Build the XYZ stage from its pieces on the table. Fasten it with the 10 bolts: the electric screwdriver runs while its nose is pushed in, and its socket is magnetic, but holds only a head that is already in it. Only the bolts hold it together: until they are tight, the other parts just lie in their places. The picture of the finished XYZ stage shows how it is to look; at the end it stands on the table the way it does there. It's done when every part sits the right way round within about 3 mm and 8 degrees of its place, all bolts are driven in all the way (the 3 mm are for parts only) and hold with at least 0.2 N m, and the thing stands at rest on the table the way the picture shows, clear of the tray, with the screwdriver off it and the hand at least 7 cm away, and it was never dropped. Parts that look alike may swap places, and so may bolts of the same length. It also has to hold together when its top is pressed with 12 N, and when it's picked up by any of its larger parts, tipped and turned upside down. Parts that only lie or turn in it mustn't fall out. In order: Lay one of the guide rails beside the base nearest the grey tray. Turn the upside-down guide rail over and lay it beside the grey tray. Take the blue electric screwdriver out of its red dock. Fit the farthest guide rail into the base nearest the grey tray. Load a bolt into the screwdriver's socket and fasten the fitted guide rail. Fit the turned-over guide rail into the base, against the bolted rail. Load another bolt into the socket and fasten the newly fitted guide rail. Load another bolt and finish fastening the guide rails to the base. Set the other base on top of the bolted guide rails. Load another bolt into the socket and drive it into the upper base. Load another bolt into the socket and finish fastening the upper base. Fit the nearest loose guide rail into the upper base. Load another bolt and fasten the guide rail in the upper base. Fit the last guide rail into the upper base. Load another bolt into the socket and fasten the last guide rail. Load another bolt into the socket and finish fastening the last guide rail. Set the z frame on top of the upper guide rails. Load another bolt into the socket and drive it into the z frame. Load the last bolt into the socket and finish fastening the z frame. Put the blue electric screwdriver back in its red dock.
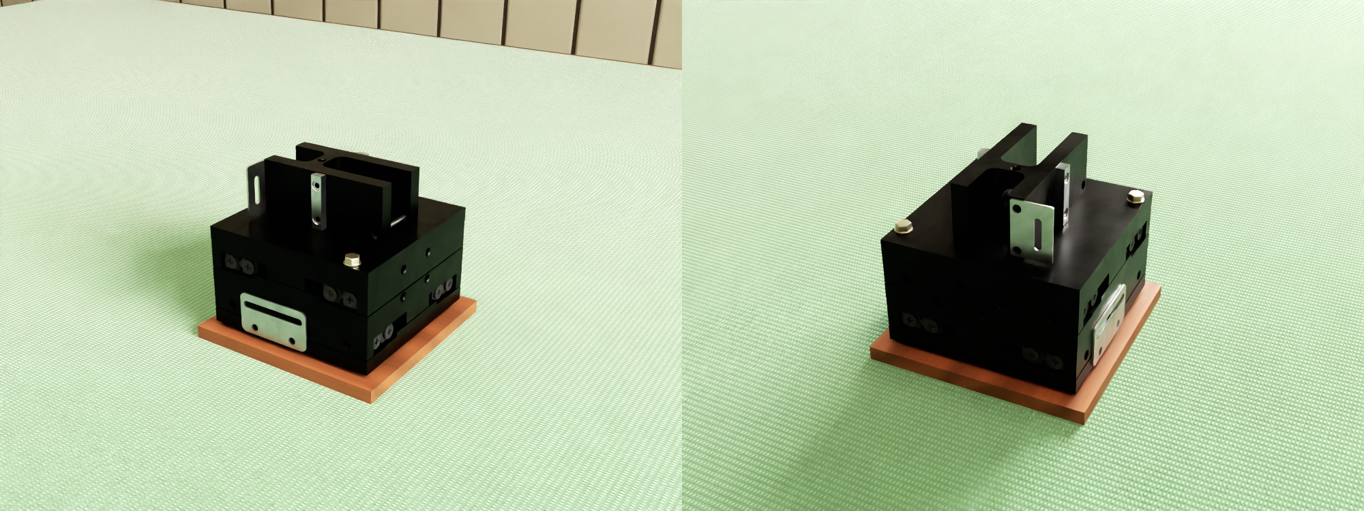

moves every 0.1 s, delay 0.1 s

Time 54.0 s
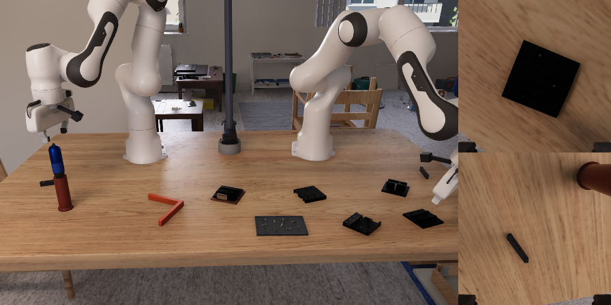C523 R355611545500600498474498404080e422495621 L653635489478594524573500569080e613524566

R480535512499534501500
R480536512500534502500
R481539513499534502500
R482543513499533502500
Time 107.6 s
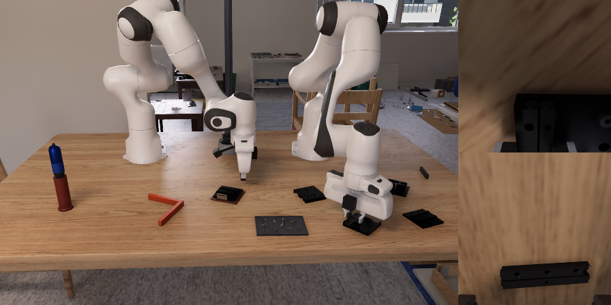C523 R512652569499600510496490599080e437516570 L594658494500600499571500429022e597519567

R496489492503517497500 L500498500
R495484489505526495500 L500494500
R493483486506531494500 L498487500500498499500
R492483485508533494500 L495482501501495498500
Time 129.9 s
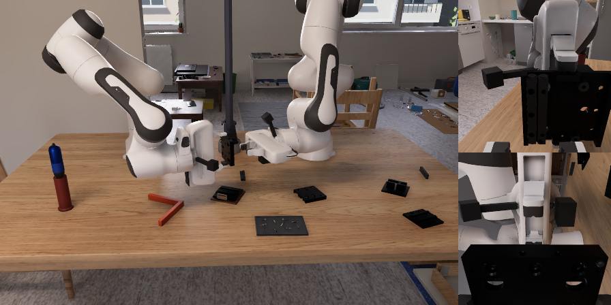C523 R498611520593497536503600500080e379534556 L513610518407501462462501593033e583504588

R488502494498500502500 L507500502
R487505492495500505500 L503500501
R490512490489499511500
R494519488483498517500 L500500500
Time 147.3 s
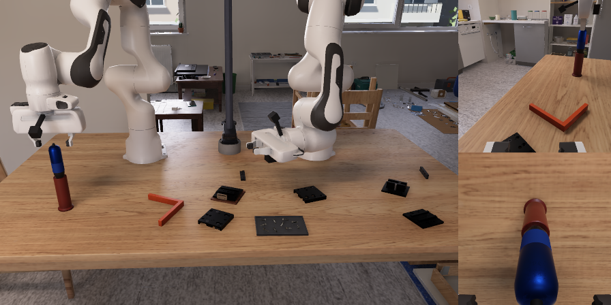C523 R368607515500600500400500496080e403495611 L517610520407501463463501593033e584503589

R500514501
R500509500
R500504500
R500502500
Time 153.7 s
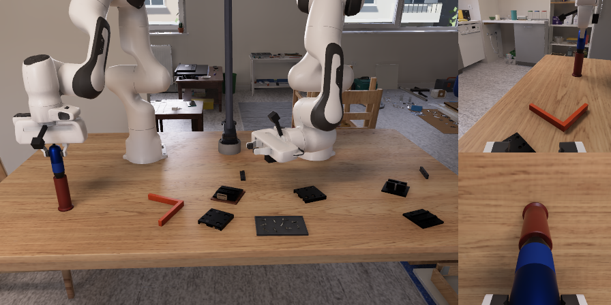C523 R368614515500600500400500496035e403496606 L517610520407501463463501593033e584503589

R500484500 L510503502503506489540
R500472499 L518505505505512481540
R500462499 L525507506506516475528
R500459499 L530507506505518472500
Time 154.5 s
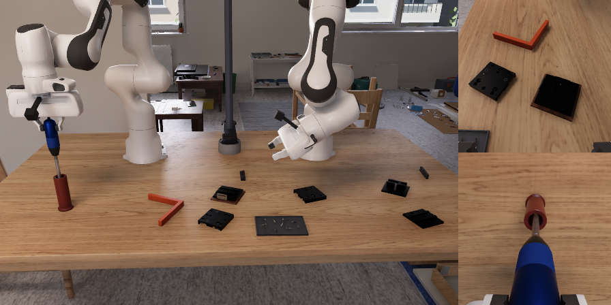C523 R368591515500600500400500496035e404495620 L535615524417555500501502600080e586498602

R500476500 L541509509495524474500
R500487500 L544510510493525476500
R500494500 L546511511491527478500
L548512512490528481500
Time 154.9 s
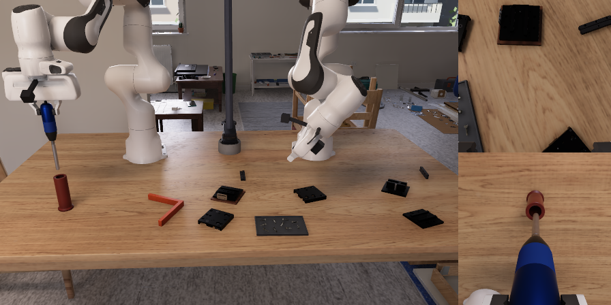C523 R368581515500600500400500496035e405495625 L552619527446582518536503593080e587497606

L549512512489529484500
L551512513489530487500
L552511514490531490500
L552509514491531492500
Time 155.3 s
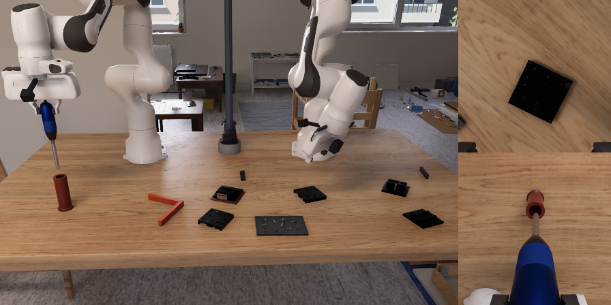C523 R368580515500600500400500496035e405495625 L573624532476595520572504569080e588496610

L552509515492531494500
L552509515494530497500
L553510516495530498500
L553509516497530499500
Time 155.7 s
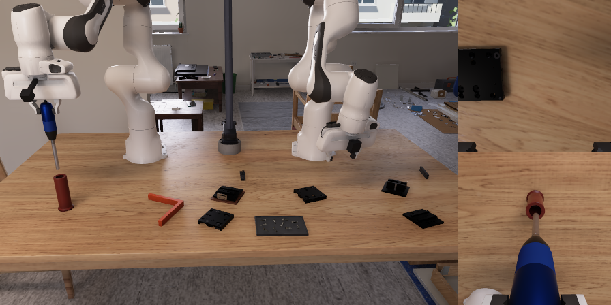C523 R368580515500600500400500496035e405495625 L596627538492598516596504528080e591495614

L552509518498530499500
L552509519499529500500
L552509520500529500500
L551510520501530499500
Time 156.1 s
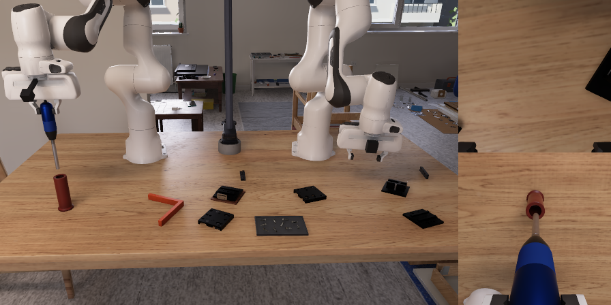C523 R368580515500600500400500496035e405495625 L618631545499599514599504483080e595495615

L550511520501530499500
L550511521501530500500
L551510522501530500500
L551510522500530500500
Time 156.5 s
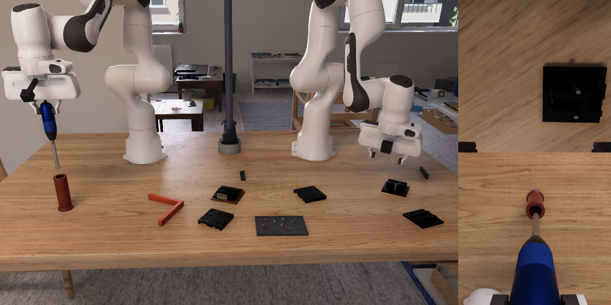C523 R368580515500600500400500496035e405495625 L640635553505599514581504441080e600496612

L551511523500531500500
L550511523499532501500
L548511523499531502500
L545509522499529504500e524508494
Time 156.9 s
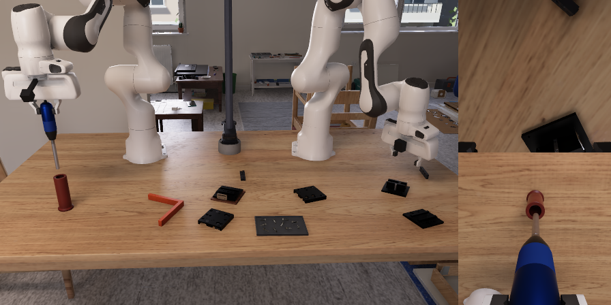C523 R368580515500600500400500496035e405495625 L661639562510599510545504411080e608498607

L541508522500528505500
L538510520500526506500e528509501
R500499500 L534514518500523507500
L524517513500516505500
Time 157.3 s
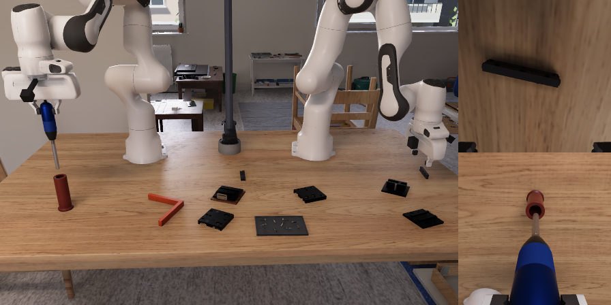C523 R368580515500600500400500496035e405495625 L679643571506600506503506400080e619502606

L512518506500508502500
L503514502500503501500
L501507501
L501502500
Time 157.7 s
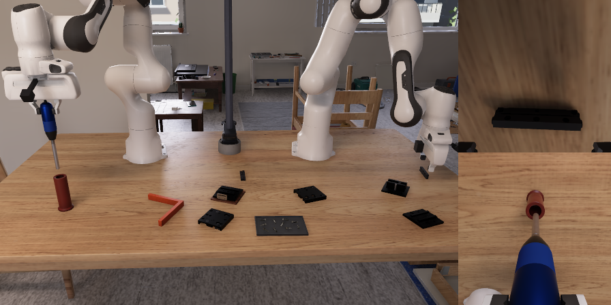C523 R368580515500600500400500496035e405495625 L686650575501600505486505401080e628507604

R500499500
hold
hold
hold
hold
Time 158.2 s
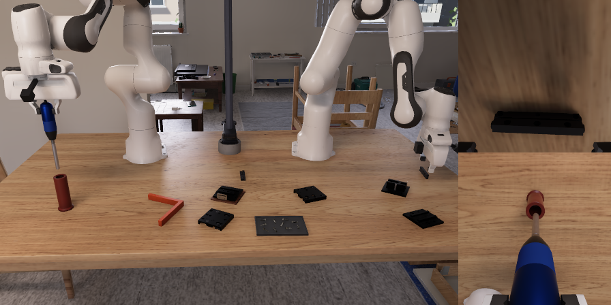C523 R368580515500600500400500496035e405495625 L686651575501600505486505401080e628507604

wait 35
L500500500500500498500
L500500499500499495500
L499502499500499491500
L499504500500499486500
L497505500500500484500
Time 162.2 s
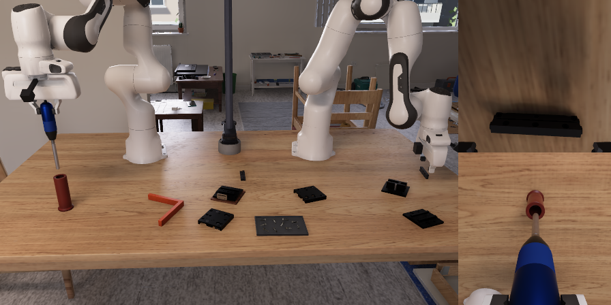C523 R368580515500600500400500496035e405495625 L686651575508600505488506401080e627507602

L497504498500500484500
L498504498500500485500
L500503499500500486500
L501502499501500487500
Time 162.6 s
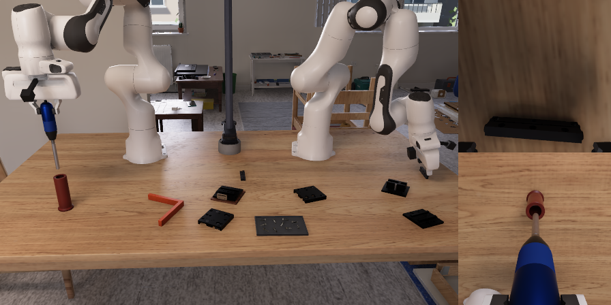C523 R368580515500600500400500496035e405495625 L684653574529595505490508401080e620512584

R500499500 L502502499501500491500
L502502499
L502503500
R500499500 L501503500
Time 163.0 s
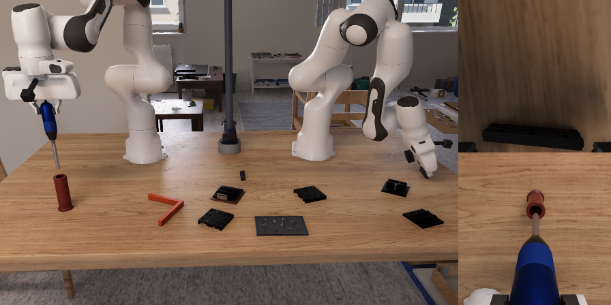C523 R368580515500600500400500496035e405495625 L685653574541591505491509401080e613519571

L501503501
L502503500
L502503499
L501503499
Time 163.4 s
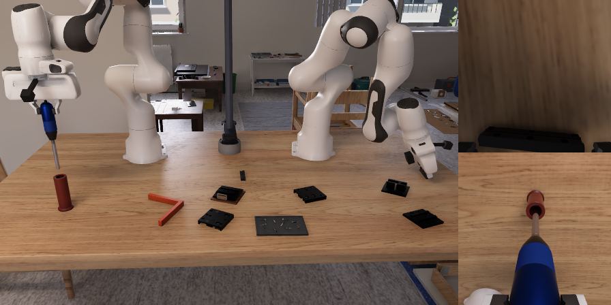C523 R368580515500600500400500496035e405495625 L685655574541591505491510401080e613520570

hold
hold
L500500502
L500501503
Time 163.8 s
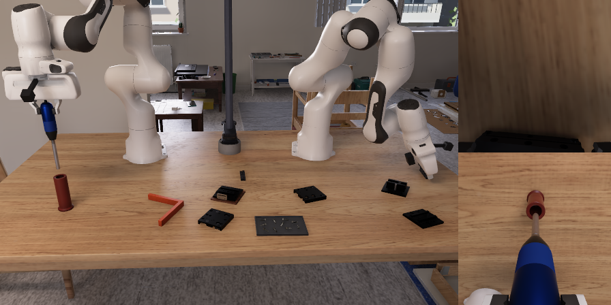C523 R368580515500600500400500496035e405495625 L686656574541591505491510401080e614521569

L501501504498500500500
L501501503496501500500
L501501503496502500500
L501502501495503500500
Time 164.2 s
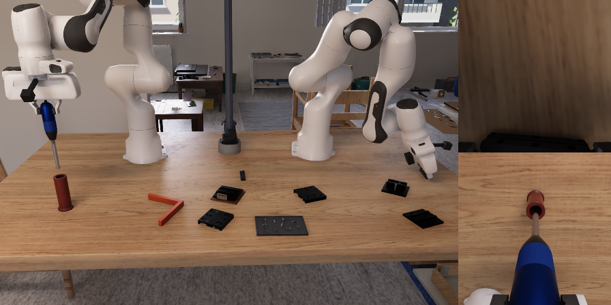C523 R368580515500600500400500496035e405495625 L686656575541591503491507401080e616522570

L501502501495502501500
L501502501496502501500
hold
L500501500499501500500
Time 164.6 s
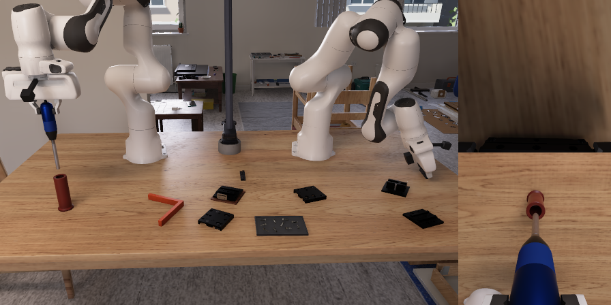C523 R368580515500600500400500496035e405495625 L686656575540591495487500401080e621523572

hold
hold
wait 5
L500500500500500500497
hold
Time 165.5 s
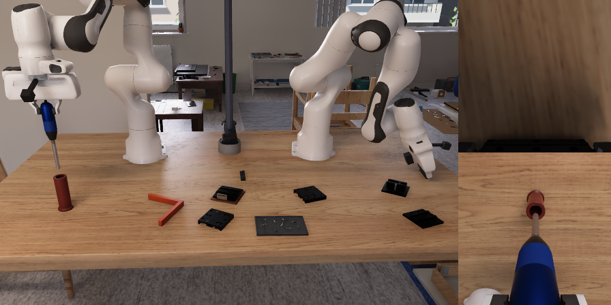C523 R368580515500600500400500496035e405495625 L686657575540591494486500401080e622523572

hold
L500500500500500500497
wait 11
L500501499500500503500
L500500499500500506500
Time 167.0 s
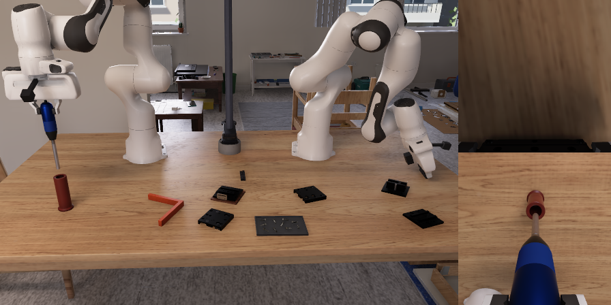C523 R368580515500600500400500496035e405495625 L686657575540591494486500401077e622523572

L500501499501499510500
L499501500501500512500
L500500500501500513500
L502499500501500512500
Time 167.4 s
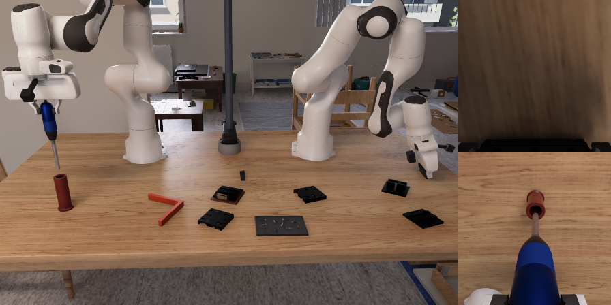C523 R368580515501600500400501496035e405495625 L686657575526596496487499401077e628517584

L504498501501500510500
L503497501501500510500
R500499500 L502498500500500510500e511497536
L502499500500500513500
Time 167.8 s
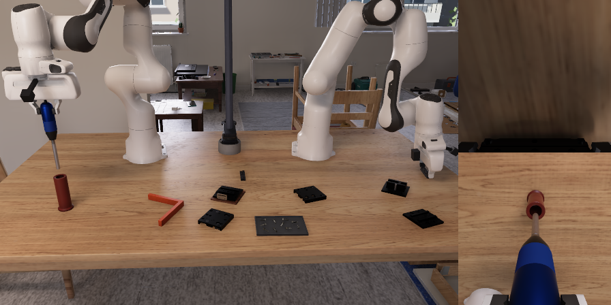C523 R368580515501600500400501496035e405495625 L688657575512599499487501401077e637512606

L502501500502500518500
L503500500502500520500
R500499500 L501500499501500519500
L501501500501500517500
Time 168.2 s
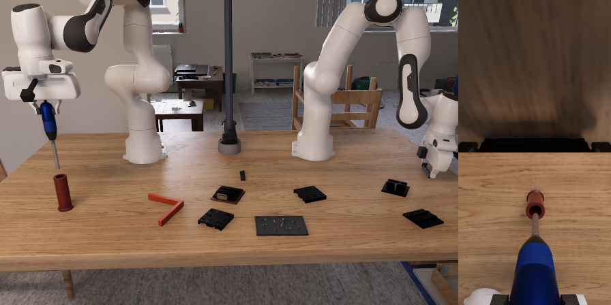C523 R368580515500600500400500496035e405495625 L689657575487599502487500401077e642513618

L502502499501500514500
L503502499501500504500
L503503499500499494500
L503504500499500487500
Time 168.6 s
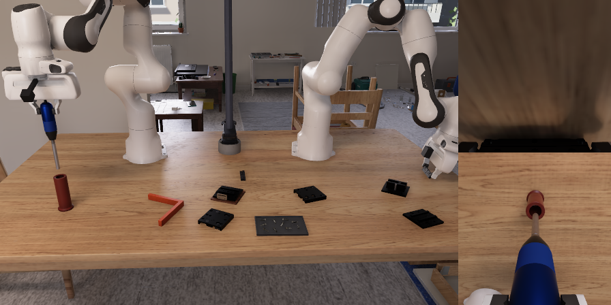C523 R368580515500600500400500496035e405495625 L690658575475597503487500401077e646517621

L503505501498500484500
L502505501498500486500
L501506501498500489500
L501505500499500492500
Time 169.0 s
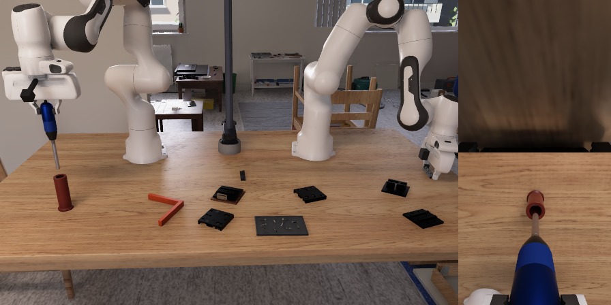C523 R368580515500600500400500496035e405495625 L691658575494600500487499401077e644515618

L500504500500500495500
hold
L499504500500500499500
hold
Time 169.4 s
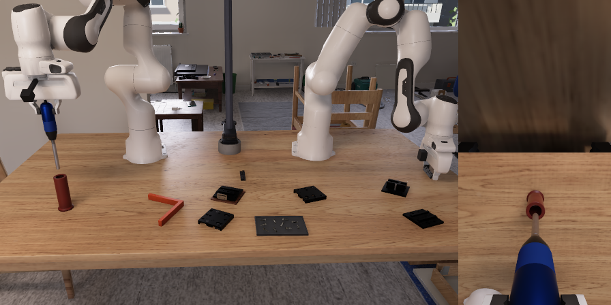C523 R368580515500600500400500496035e405495625 L691659575500600500487500401077e643515615

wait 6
L499503500
L499501500
L499500500500500500514
hold
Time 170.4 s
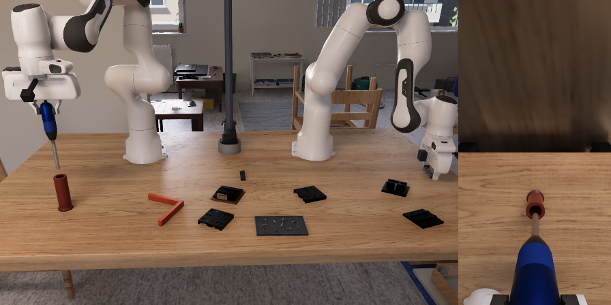C523 R368580515500600500400500496035e405495625 L691659575500600500487500401077e643515614

hold
hold
hold
L500499500502500499500
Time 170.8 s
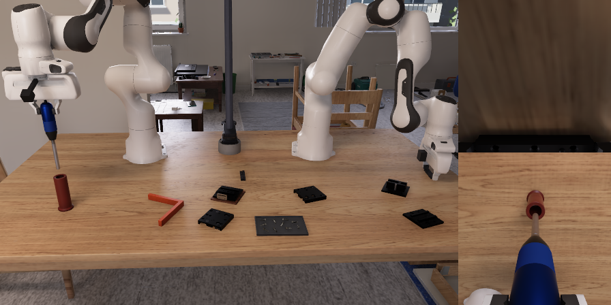C523 R368580515500600500400500496035e405495625 L691659575500600500487500401080e643515614

L500498500504500499500
L500497499506500499500
L501498500506500499500
L500498499505501499500
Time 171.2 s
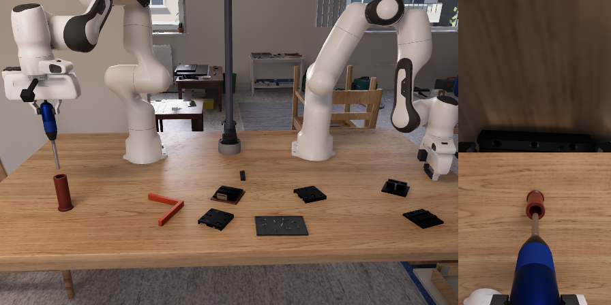C523 R368580515500600500400500496035e405495625 L691658575502600506487506401080e641514612

L500499500504500500500
L501499499
hold
hold
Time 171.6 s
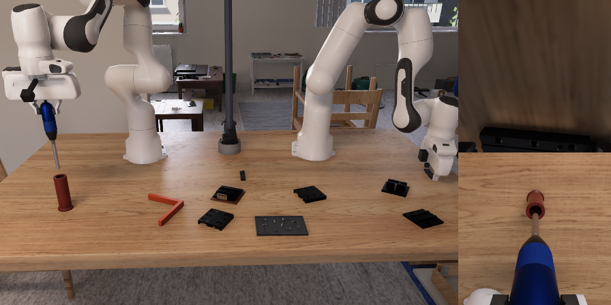C523 R368580515500600500400500496035e405495625 L691658575502599511487511401080e640513610

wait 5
L500499500
L500497500
L499494500499500500500
L497492500498500500500
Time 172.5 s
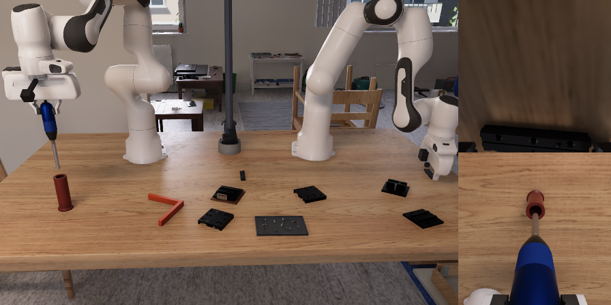C523 R368580515500600500400500496035e405495625 L691657575502599510487511401080e640513610

L496492500497500500500
L495492499497500501500
L497494499498500501500
L498497500
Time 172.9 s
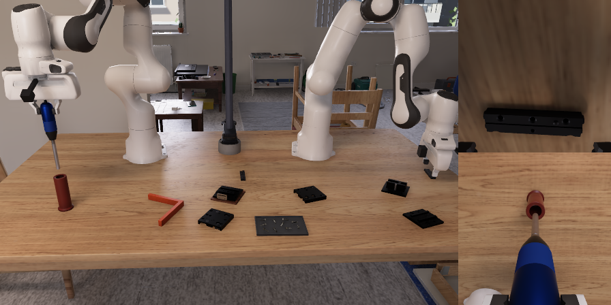C523 R368580515500600500400500496035e405495625 L689654574501600506487507401080e637511612

L499499500499500500500
hold
L500500500
hold
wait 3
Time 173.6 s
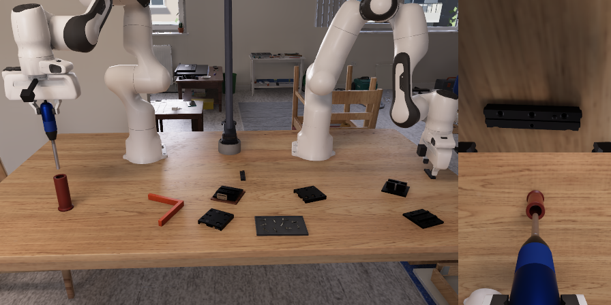C523 R368580515500600500400500496035e405495625 L689653574501600505487505401080e637510613

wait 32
L500499500
L501496500
L503492499
L506492499
L506496499500499500500
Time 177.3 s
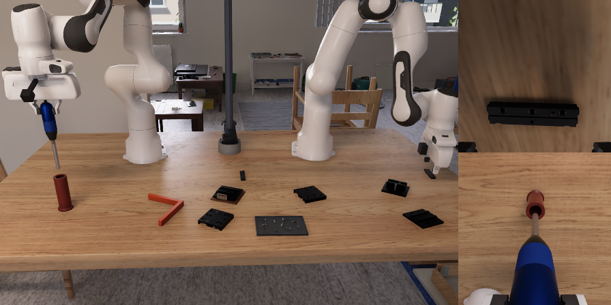C523 R368580515500600500400500496035e405495625 L690651574502600505487505401080e636509613

L505504500
L502510499
L500508500
L500503500
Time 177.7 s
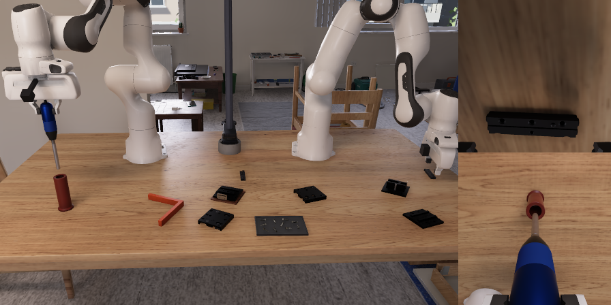C523 R368580515500600500400500496035e405495625 L691653574501600505488506401080e637510613

hold
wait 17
L500501500
L500503500
L500504500
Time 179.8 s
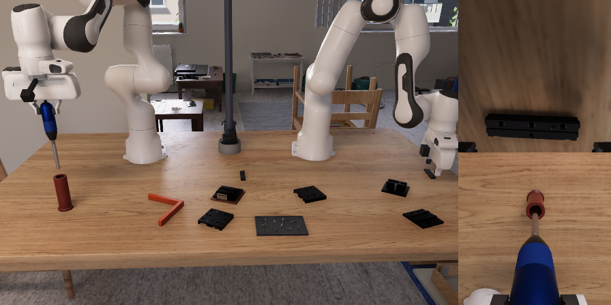C523 R368580515500600500400500496035e405495625 L692653574501600505488505401080e638511613

L500505500
L500505501
L500505501
L500504500
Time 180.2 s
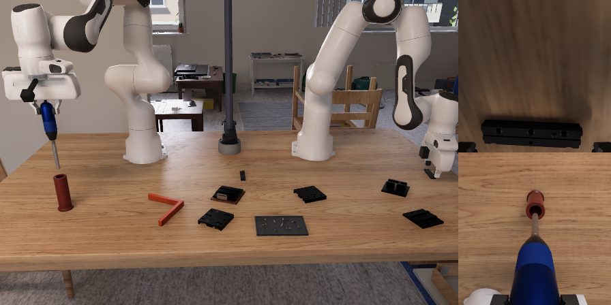C523 R368580515500600500400500496035e405495625 L691655574501600505488506401080e639512612

L499504499
L500504500
L500503500
L500502500
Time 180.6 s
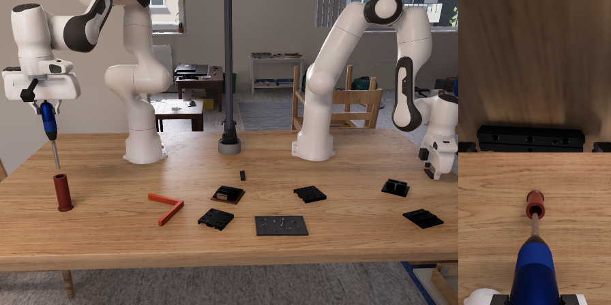C523 R368580515500600500400500496035e405495625 L691657574501600505488505401080e641513612

L500502500
L500501503
L500500504
L501500504499500500500
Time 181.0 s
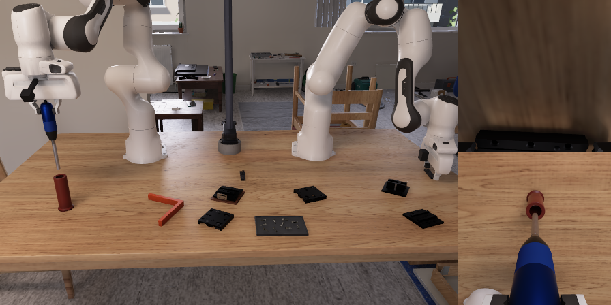C523 R368580515500600500400500496035e405495625 L691658575501600505488505401080e641514611

L500502503498500501500
L500502502497500501500
L500502502497500501500
L500502502497500500500
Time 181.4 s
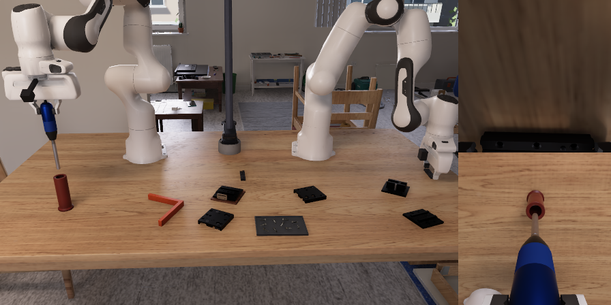C523 R368580515500600500400500496035e405495625 L692658576501600502488503401080e642514613

L500502502498500500500
hold
L501501501
hold
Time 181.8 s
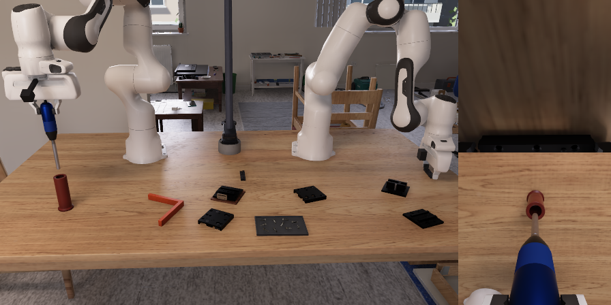C523 R368580515500600500400500496035e405495625 L691659576500600499487499401080e643514615

hold
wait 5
L500500500500500500488
hold
hold
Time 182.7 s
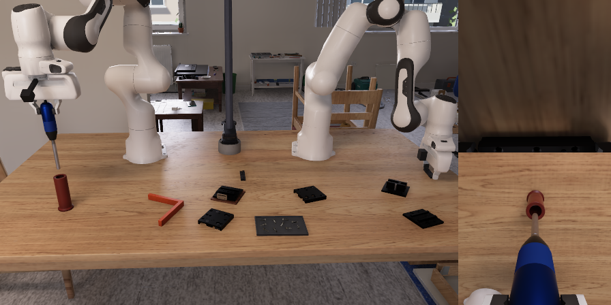C523 R368580515500600500400500496035e405495625 L692659576500600499488499401080e643514615

hold
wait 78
L500498500
L500494500
L498488499500501500500
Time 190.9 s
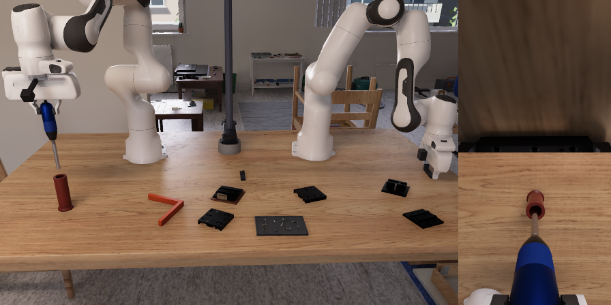C523 R368580515500600500400500496035e405495625 L692659576500600499488499401077e643514615

L494482496500502500500
L486477490500505500500
L474475483500510500500
L464478477500514500500
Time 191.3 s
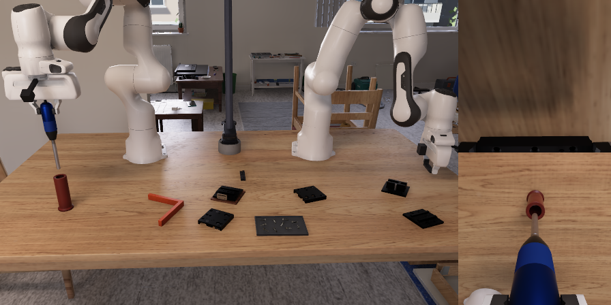C523 R368580515500600500400500496035e405495625 L689652574500600499484499401077e636509616

L457483475501515501500
L454488474501515501500
L453489473500515501500
L453491473500514501500
